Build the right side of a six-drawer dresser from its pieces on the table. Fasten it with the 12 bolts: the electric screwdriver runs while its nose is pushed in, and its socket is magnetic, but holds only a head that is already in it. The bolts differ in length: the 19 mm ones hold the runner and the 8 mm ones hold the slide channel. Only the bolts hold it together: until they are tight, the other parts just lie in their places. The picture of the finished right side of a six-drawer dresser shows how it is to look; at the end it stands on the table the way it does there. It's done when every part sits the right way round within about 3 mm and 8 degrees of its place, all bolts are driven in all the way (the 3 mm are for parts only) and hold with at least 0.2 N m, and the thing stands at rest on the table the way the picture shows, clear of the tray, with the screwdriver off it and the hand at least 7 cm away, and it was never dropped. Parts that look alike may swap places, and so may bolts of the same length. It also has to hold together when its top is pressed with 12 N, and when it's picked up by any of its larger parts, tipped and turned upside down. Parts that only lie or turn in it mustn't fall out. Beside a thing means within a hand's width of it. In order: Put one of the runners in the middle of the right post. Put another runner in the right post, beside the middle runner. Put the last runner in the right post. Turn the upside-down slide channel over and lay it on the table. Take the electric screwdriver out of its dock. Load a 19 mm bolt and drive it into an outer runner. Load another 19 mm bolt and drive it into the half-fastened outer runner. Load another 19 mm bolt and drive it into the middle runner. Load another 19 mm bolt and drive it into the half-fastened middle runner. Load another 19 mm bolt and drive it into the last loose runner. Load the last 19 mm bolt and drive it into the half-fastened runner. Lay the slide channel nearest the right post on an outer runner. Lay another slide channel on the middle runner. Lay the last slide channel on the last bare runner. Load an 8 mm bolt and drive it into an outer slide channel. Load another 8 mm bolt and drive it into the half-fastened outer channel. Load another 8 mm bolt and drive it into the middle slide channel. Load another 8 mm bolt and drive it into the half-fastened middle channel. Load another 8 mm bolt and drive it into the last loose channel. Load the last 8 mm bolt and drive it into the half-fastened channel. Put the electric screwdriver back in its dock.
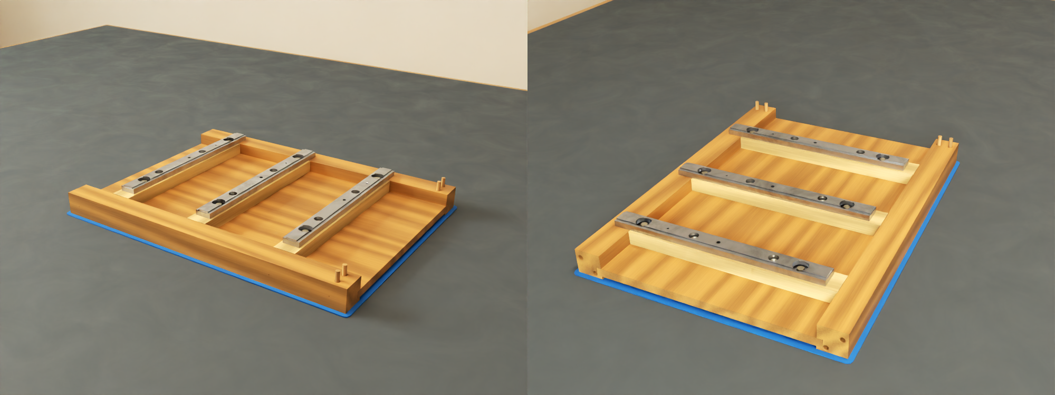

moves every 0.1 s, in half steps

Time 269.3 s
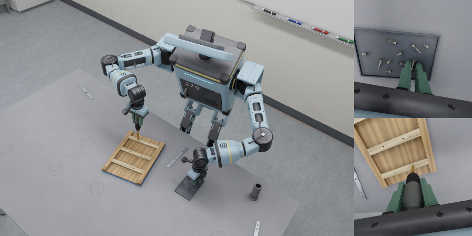C545 R468826564500600500412500548031e425778627 L550865497500600500567500574009e623791513

hold
R500510500
hold
hold
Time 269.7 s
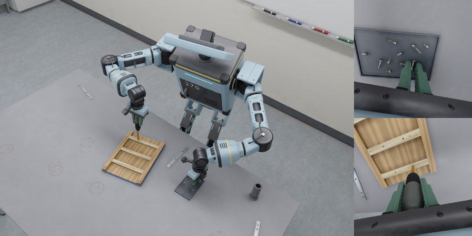C545 R468827564500600500412500548031e425778627 L550865497500600500567500574009e623791513

hold
hold
R500510500
hold
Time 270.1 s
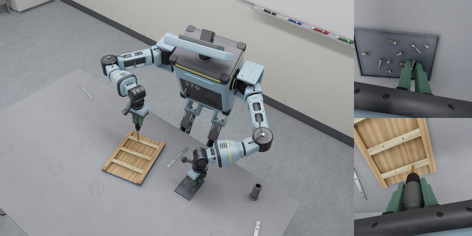C545 R468827564500600500412500548031e425778627 L550865497500600500567500574009e623791513

hold
hold
R500510500
hold
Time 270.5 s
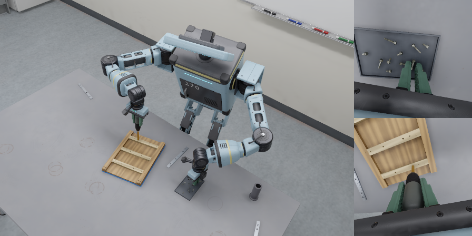C545 R468827564500600500412500548031e425778627 L550865497500600500567500574009e623791513

hold
R500510500
hold
hold
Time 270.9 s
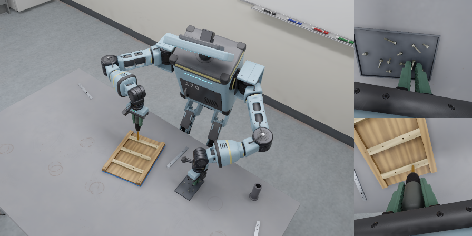C545 R468827564500600500412500548031e425778627 L550865497500600500567500574009e623791513

hold
hold
R500510500
hold
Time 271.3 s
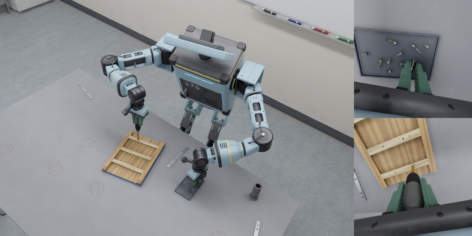C545 R468827564500600500412500548031e425778627 L550865497500600500567500574009e623791513

hold
hold
hold
hold
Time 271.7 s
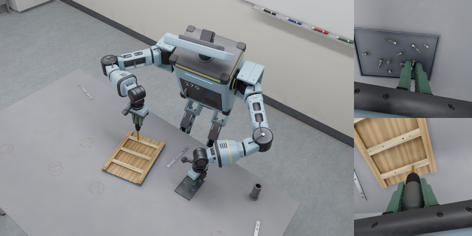C545 R468827564500600500412500548031e425778627 L550865497500600500567500574009e623791513

R500506500
R500502500
R500500500
hold
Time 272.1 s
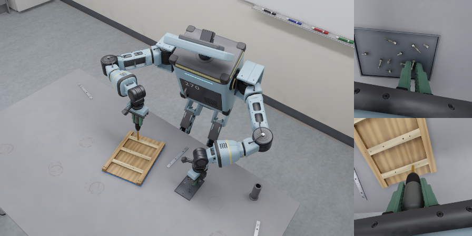C545 R468826564500600500412500548031e425778627 L550865497500600500567500574009e623791513

hold
hold
hold
hold
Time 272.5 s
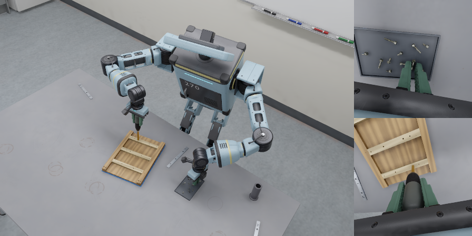C545 R468826564500600500412500548031e425778627 L550865497500600500567500574009e623791513

hold
hold
hold
hold
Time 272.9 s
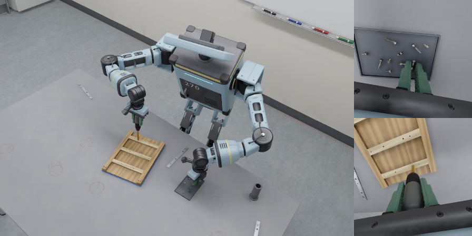C545 R468826564500600500412500548031e425778627 L550865497500600500567500574009e623791513

hold
hold
hold
hold
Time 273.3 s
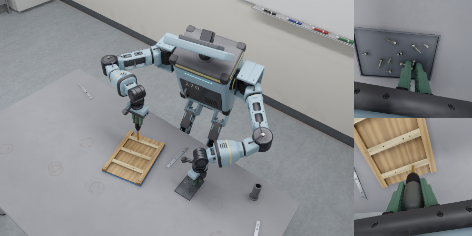C545 R468826564500600500412500548031e425778627 L550865497500600500567500574009e623791513

hold
hold
hold
hold
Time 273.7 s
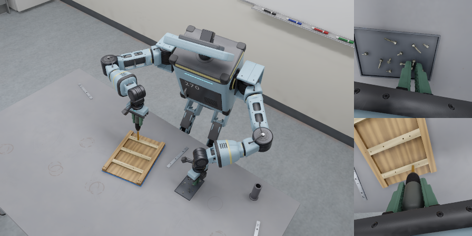C545 R468826564500600500412500548031e425778627 L550865497500600500567500574009e623791513

hold
hold
hold
hold
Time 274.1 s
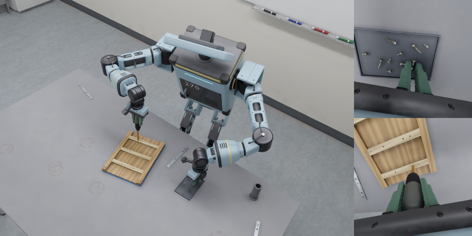C545 R468826564500600500412500548031e425778627 L550865497500600500567500574009e623791513

hold
hold
hold
hold
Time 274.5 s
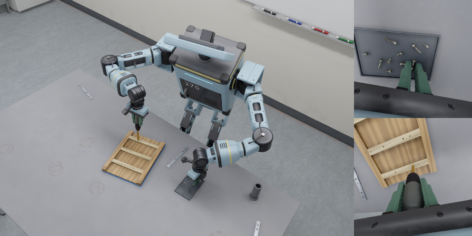C545 R468826564500600500412500548031e425778627 L550865497500600500567500574009e623791513

hold
hold
hold
hold
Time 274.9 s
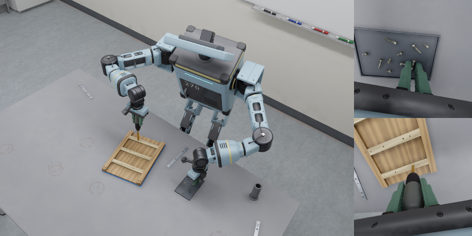C545 R468826564500600500412500548031e425778627 L550865497500600500567500574009e623791513

hold
hold
hold
hold
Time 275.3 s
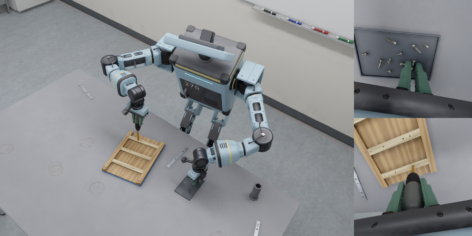C545 R468826564500600500412500548031e425778627 L550865497500600500567500574009e623791513

hold
hold
hold
hold
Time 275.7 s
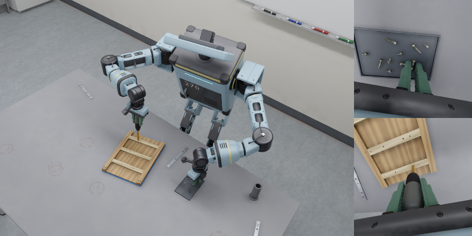C545 R468826564500600500412500548031e425778627 L550865497500600500567500574009e623791513

hold
hold
hold
hold
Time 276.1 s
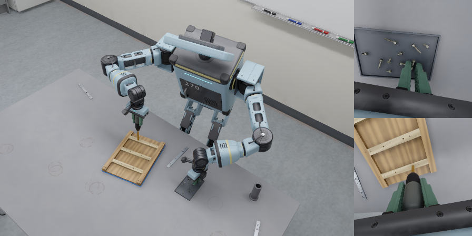C545 R468826564500600500412500548031e425778627 L550865497500600500567500574009e623791513

hold
hold
hold
hold
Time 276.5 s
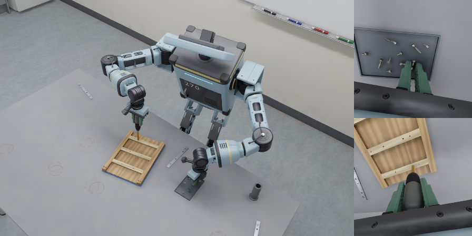C545 R468826564500600500412500548031e425778627 L550865497500600500567500574009e623791513

hold
hold
hold
L500500500500500500491
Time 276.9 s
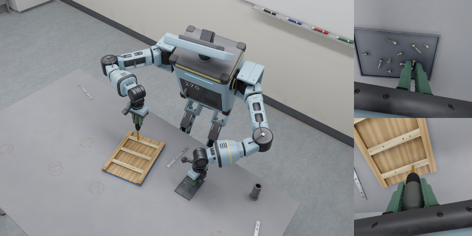C545 R468826564500600500412500548031e425778627 L550865497500600500567500574009e623791513

R500498500
R500490500
R500476500 L500494500
R500456498 L500484500
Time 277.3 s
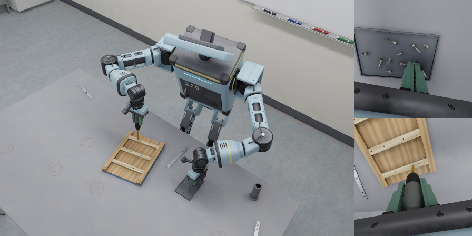C545 R468824564501600500412500548031e425777627 L550865497500600500567500574002e623790513

R505450495497500496500 L498470502502500502500
R509452491495500489500 L493458507503500504500
R514458484490500483500 L477458521507496511500
R521464474487500476500 L457464537512494520500
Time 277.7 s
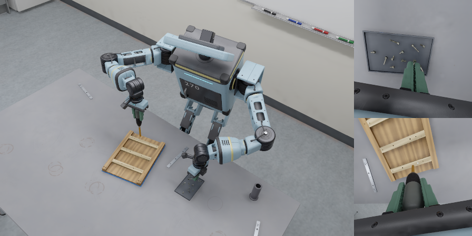C545 R470814562508600496413509548031e425774628 L548857499495600502566501575002e625788512

R526470471485500472500 L439472551517490528500
R528472469484500470500 L426476561522488535500
R528476467482500468500 L421480567526488537500
R530478467482500468500e497512510 L421480569526490537500e497526506
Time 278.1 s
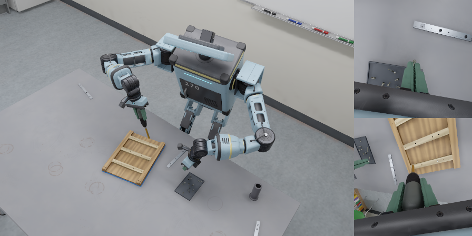C545 R476808555531594484418535545031e425777629 L533851512471594516559504581002e625792513

R530484469483500472500 L421480569526490537500
R528490469485500474500 L421480569528488538500
R527502473489500478500 L427478566528490536500
R527514479494500487500 L434478560524492533500
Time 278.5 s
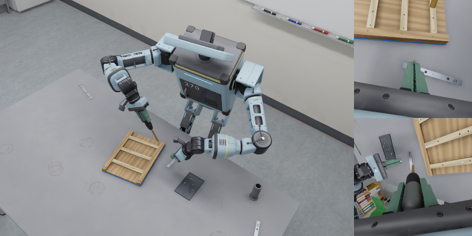C545 R483806548548584474427555540031e425781630 L516846527445578531551502586002e623799515

R522518487497500494500 L448484546519494525500
R515516492 L466490530514496516500
R506508497 L482494516507498509500
hold
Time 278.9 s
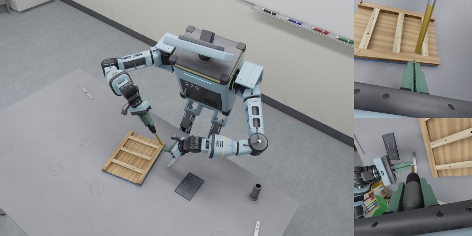C545 R486810546551582473428557540031e426783628 L507844535434566536548500588002e621805517

hold
hold
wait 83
R502500498
R507506495
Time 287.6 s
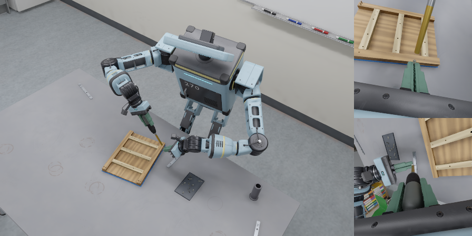C545 R486810546551582473428557540031e426783628 L507844535434566536548500588002e621805517

R511512493
R509510495
R504504499
R502500500
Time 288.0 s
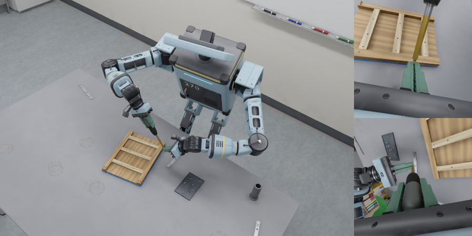C545 R488812545550582473428557540031e426784627 L508844535434566536548500588002e621805517

R502500500
hold
R502500500
R502500500
R502502498498498500500
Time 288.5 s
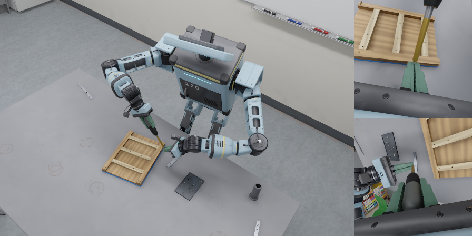C545 R488812545551582473428557539031e426784626 L508844535434566536548500588002e621805517

R500502498496494501500
R500500498492486503500
R502498498485478506500
R504498499481472510500
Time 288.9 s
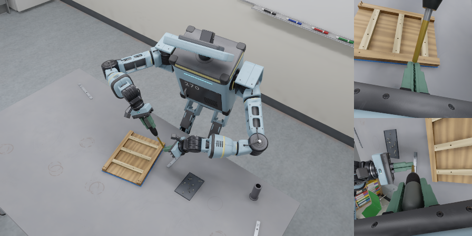C545 R489813544551582473421557525031e427785626 L507844534434566536548500588002e621805517

R504498500479468509500
R502498502476464511500
R500500504474460511500
R498500502472456513500
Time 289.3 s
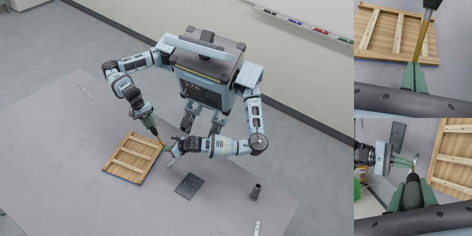C545 R489813545551582472414550491031e427786626 L508844535434566536548500588001e621805517

R498500500472454515500
R498500498472452515500e500498498
R499500496470450516500
R500498496468450518500
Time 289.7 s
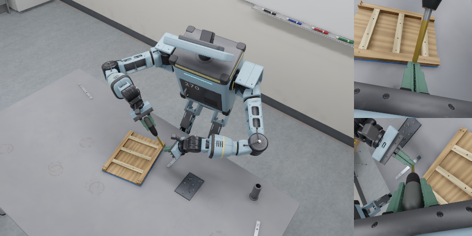C545 R489813544551582473421533449031e427786626 L507844534434566536548500588002e621805517

R502496498466450518500
R504496499466448516500
R504498500466446518500
R504498500466446518500 L500500502
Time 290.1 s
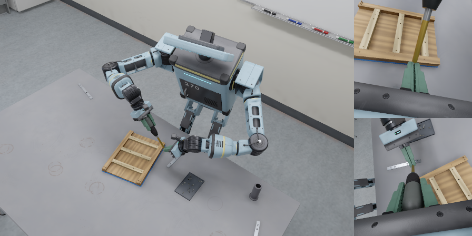C545 R489813544550582473446506416031e427787625 L508844534434566536548500588001e621805517

R502500502464446516500
R500500500464444516500
R500500498466444518500
R502500498470450516500
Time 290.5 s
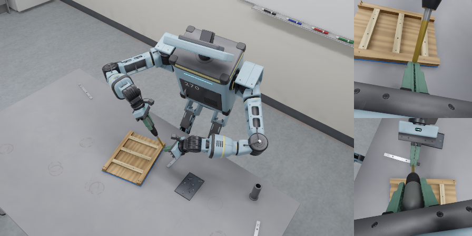C545 R489813544550582473486477404031e428789625 L508844535434566536548500588001e621805517

R502500498481472508500
hold
R500500500498498500500
hold
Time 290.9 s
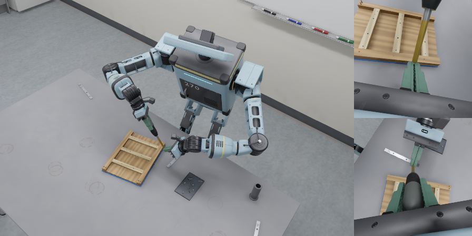C545 R489813544551582473495472404031e428789625 L508844535434566536548500588002e621805517

hold
hold
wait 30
L500500502500500502515
L500500502500500502509
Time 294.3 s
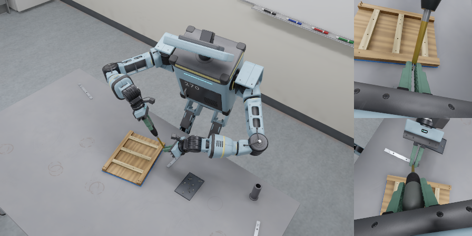C545 R489813544551582473495472404031e428789625 L507844535434566536548500588012e621805517

L500500500
hold
R500496500 L500502498
R498492502 L502504498
R494488503 L504506499500498498500
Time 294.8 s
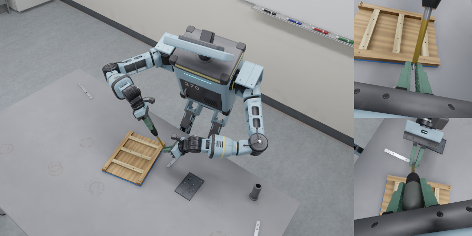C545 R489812545551582473495472404031e428789625 L508844534434566536548500588011e621805517

R489482507502504498500 L509510495500498496500
R487480508508512499500 L515514490501496492500
R489484511518526500500e494476501 L529518477500490482500e509480491
R492492513528540499500 L543520465500484470500
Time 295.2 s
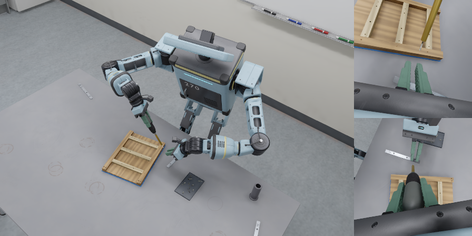C545 R486809546548584474484479403031e427786626 L511847532438571534544496590011e622803517

R494498513536554500500 L554520454499478460500
R496502516540564501500 L559522447500472454503
R496504516540568503500 L561522443496468451500
R496506516538572505500 L563520443494466451496
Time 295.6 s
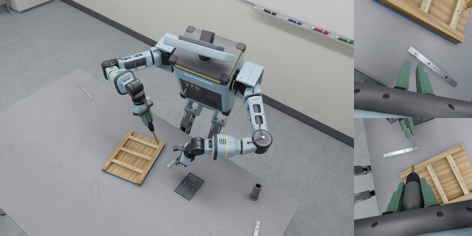C545 R485810550534592481437508423031e427781623 L526852519462590520518486597013e623796514

R498508516535574506500 L565518444491466455500
R498508514534574506500e506476481 L565518446487466456500
R498508514529574508500 L563518447485466458500
R498510514527574509500 L554514454486470464500
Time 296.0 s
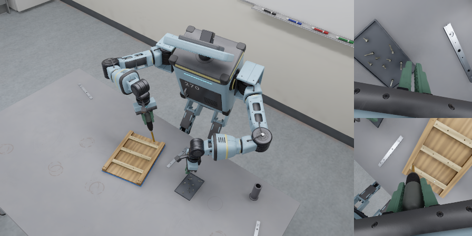C545 R485812553520597489405516473031e428777619 L540856507490599505488494599008e621790512

R498512514525576511500 L540510467489478474500
R498512514520576515500 L525506479492486483500
R500512514516572514500 L511502489
R501512512512566514500 L502500498
